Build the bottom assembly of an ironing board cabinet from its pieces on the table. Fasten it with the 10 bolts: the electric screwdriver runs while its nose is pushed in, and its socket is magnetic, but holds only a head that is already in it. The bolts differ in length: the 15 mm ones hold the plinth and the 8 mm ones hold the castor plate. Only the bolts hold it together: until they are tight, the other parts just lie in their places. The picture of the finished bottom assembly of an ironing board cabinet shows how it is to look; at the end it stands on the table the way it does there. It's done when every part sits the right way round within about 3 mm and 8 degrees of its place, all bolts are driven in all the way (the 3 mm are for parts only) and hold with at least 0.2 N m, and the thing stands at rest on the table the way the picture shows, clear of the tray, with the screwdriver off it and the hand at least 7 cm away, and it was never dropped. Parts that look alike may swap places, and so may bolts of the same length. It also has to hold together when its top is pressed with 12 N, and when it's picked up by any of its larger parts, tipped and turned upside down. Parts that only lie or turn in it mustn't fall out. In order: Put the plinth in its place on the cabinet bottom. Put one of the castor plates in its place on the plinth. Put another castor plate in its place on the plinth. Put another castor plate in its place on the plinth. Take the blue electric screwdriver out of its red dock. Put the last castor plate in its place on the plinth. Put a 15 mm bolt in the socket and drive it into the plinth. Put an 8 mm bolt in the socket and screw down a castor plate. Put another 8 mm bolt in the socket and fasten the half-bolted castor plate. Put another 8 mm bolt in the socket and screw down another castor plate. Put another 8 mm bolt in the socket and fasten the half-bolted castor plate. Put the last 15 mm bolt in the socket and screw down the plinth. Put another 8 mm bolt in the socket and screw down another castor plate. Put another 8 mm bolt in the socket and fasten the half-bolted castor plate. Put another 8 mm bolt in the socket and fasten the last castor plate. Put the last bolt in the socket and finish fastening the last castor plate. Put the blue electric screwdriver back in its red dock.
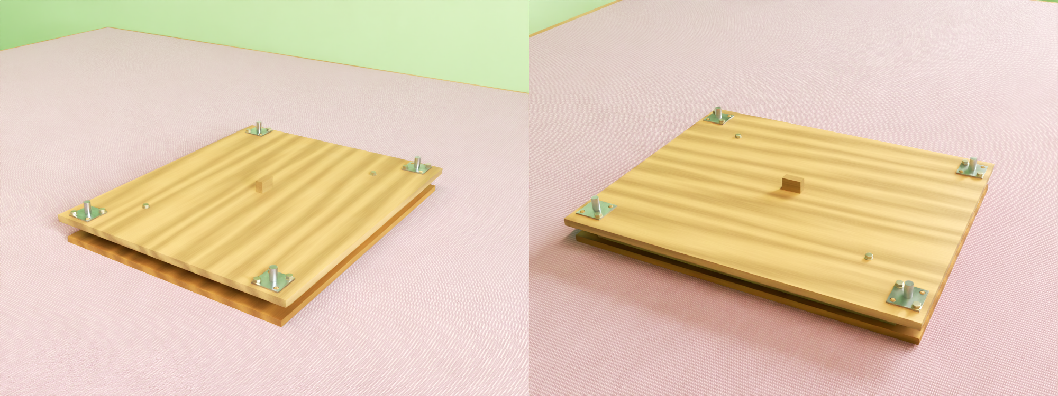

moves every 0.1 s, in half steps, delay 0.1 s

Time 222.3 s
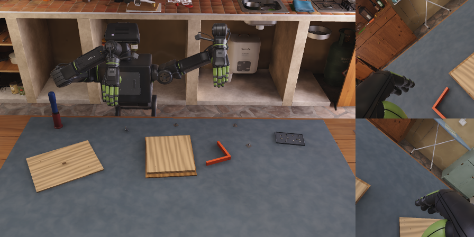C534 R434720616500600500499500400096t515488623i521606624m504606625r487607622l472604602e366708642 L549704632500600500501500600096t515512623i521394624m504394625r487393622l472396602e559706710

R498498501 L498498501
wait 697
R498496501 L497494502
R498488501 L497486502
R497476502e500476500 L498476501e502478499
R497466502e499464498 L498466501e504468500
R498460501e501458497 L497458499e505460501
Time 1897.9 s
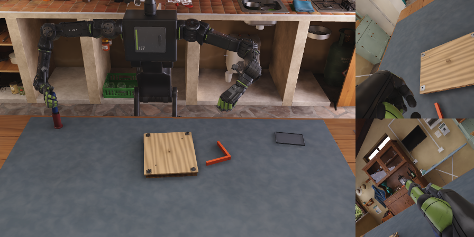C534 R358745657595512471474476406025t568591583i531630607m505631617r483613615l464587599e335684722 L561732605498600499588502548001t517465606i519441608m507457575r490459566l478461560e595692687

Rr494533481l487536483
Rt500498502i502505494
Ri501502498m500502497r499505494
Rr500503497
Rl500501499
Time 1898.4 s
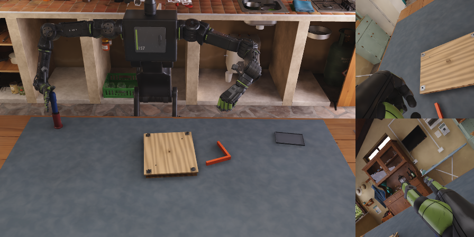C534 R358745657595512471474476406049t569588586i534646593m505657598r477647594l451623582e335684722 L561732605498600499588502548001t517465606i519441608m507457575r490459566l478461560e595692687

hold
R498498501
R496496500
R490496499
R483494499
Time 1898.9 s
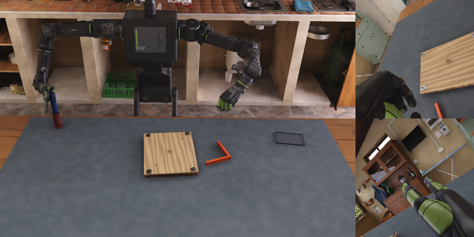C534 R356745657595512471474476406049t569588586i534646593m505657597r477648593l451624582e335684722 L561732605498600499588502548001t517465606i519441608m507457575r490459566l478461560e595692687

R476492496
R471488494
R469480495
R469468495
R472450496
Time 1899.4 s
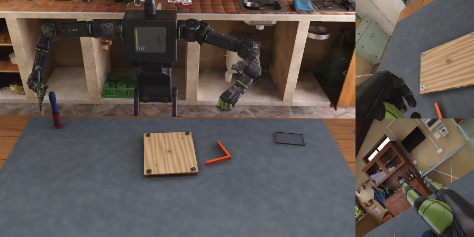C534 R348741655595512471474476406049t569588586i534646593m505657597r477648593l451624582e335683722 L561732605498600499588502548001t517465606i519441608m507457575r490459566l478461560e595692687

R475434497
R479420496
R482412497
R483418499e505458532
R486430499
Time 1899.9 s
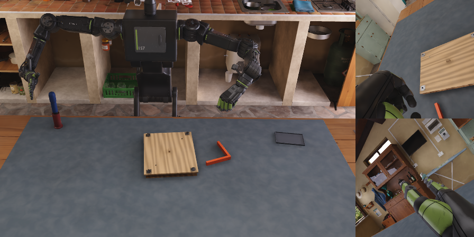C534 R342721654595512471474476406049t569588586i534646593m505657597r477648593l451624582e336671729 L561732605498600499588502548001t517465606i519441608m507457575r490459566l478461560e595692687

R491448501
R494464501
R498480501
hold
hold
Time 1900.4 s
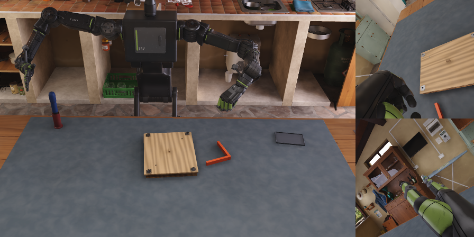C534 R341713653595512471474476406049t569588586i534646593m505657597r477648593l451624582e337667732 L561731605498600499588502548001t517465606i519441608m507457575r490459566l478461560e595692687

hold
hold
hold
hold
hold
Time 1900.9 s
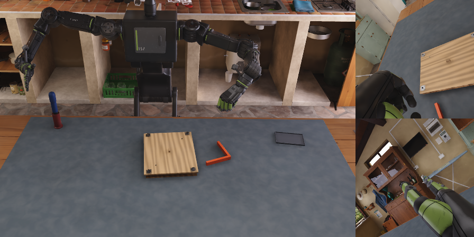C534 R341713653595512471474476406049t569588586i534646593m505657597r477648593l451624582e337667732 L561732605498600499588502548001t517465606i519441608m507457575r490459566l478461560e595692687

hold
hold
hold
hold
hold
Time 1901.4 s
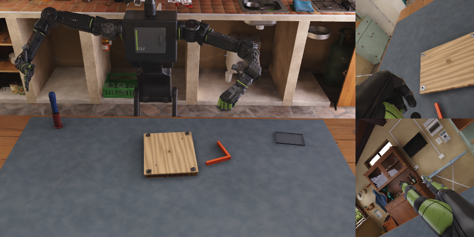C534 R341713653595512471474476406049t569588586i534646593m505657597r477648593l451624582e337667732 L561732605498600499588502548001t517465606i519441608m507457575r490459566l478461560e595692687

done
